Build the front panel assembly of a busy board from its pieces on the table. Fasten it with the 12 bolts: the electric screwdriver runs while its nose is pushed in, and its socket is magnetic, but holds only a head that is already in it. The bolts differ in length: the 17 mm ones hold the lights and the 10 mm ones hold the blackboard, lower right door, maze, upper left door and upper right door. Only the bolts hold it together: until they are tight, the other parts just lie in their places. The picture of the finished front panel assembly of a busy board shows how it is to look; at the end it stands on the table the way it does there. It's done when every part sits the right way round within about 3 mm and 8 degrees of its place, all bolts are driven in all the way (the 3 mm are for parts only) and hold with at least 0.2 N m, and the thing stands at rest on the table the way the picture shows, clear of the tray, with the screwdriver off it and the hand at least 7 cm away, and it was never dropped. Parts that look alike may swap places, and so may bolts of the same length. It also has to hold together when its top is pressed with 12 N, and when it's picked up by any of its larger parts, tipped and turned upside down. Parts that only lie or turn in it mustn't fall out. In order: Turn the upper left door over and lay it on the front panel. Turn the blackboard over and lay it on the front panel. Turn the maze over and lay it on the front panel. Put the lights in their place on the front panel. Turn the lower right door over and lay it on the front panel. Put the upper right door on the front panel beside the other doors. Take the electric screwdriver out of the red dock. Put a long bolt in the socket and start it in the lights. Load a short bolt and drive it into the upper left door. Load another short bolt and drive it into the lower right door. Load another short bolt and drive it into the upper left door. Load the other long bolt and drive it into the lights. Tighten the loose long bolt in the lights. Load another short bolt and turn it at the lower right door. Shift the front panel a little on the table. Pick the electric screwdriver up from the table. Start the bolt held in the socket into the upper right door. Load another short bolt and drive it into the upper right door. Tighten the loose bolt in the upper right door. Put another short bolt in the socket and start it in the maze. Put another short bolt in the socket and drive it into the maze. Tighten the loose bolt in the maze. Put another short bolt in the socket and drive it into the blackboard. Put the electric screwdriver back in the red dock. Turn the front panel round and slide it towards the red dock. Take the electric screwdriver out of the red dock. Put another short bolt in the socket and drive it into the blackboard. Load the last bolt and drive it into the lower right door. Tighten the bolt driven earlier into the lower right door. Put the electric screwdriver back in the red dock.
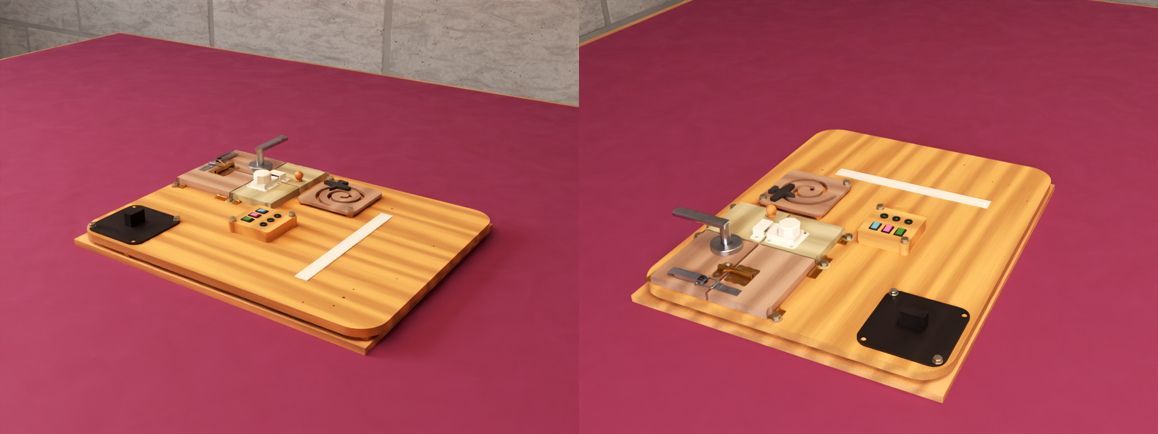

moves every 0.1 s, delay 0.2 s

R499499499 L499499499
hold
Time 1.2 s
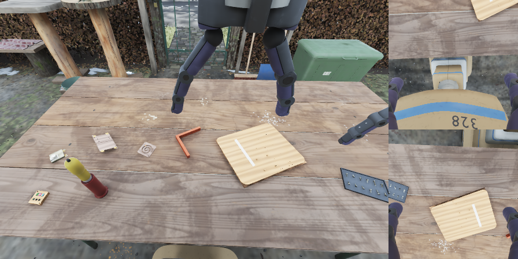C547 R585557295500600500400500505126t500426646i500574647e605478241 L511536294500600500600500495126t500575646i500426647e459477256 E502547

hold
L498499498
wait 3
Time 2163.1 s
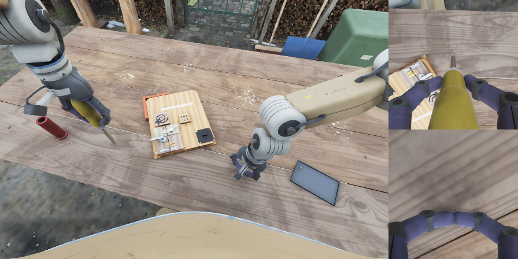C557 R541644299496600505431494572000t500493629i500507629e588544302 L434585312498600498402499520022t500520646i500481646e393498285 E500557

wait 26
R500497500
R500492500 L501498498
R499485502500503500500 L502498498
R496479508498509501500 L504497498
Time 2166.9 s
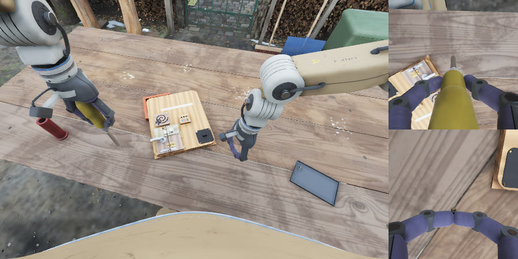C557 R533631312489599497470500595000t500493629i500507629e587537302 L437586311498600498402498520022t500520646i500481646e395497286 E500557

R477497495498506512500 L505497497
R477496495498506512500 L505497497
R479497495499506511500e506510498 L505497497
R479497495499506511500 L505497497
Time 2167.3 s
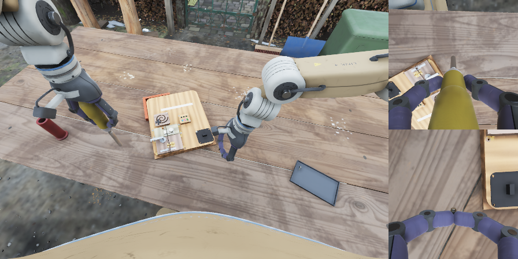C557 R520630311470595495485500599000t500493629i500507629e590542301 L440585311498600498402498520022t500520646i500481646e396497286 E500557

R479497495499505512500 L505497496
R480497496500505512500 L505497497
R480498496500505512500 L505498497
R479497496500505512500 L505497497
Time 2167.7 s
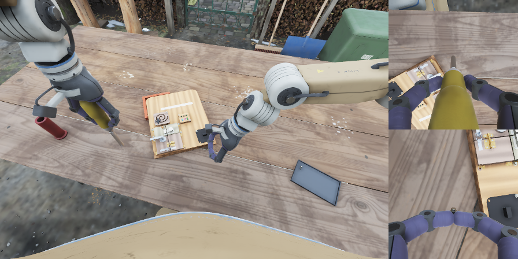C557 R510627310455589497493500600000t500493629i500507629e592545300 L442583310498600498402498520022t500520646i500481646e397496286 E500557

R480497496500505511500 L505497497
R481497495500505511500 L505497497
R482497495500505512500e504516493 L505497497
R482498496501504512500 L505497497
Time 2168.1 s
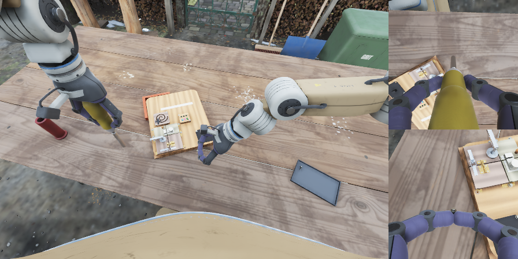C557 R501627308441580500501500600000t500493629i500507629e594553298 L443583309498600498402498520022t500520646i500481646e398496287 E500557

R482499496501503512500i500495497 L506497497
R483498495501503512500t500504498 L505497497
R483497496501504512500 L505497498
R483498496502504511500 L505497498500501500500
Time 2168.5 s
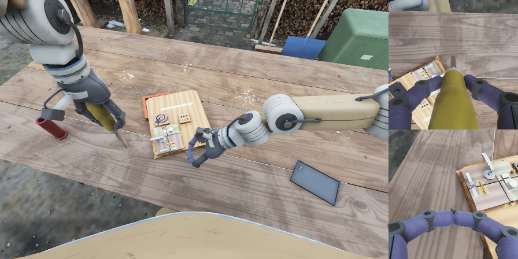C557 R492627307428569505507500600000t500493629i500507629e595561295 L446583308498600498402498520022t500520646i500481646e400495287 E500557

R484498496502503511500 L505498497
R485498496502503512500i500494497 L505497497
R486498496502503512500 L505497497
R487499496502503511500 L505497497
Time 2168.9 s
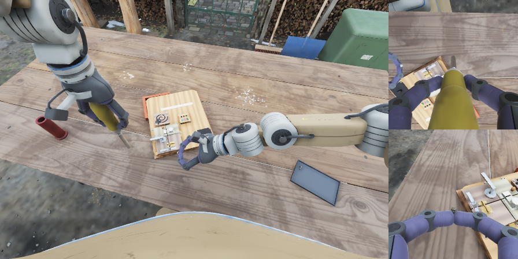C557 R485626306418556510512500599000t500494629i500507630e595569291 L448583308498600498402498521022t500520646i500481646e402495288 E500557

R487499497502503511500e494516490 L505497497
R487498497502502512500 L505497497
R488498497502502511500 L505498497
R488499497502502511500 L505498497
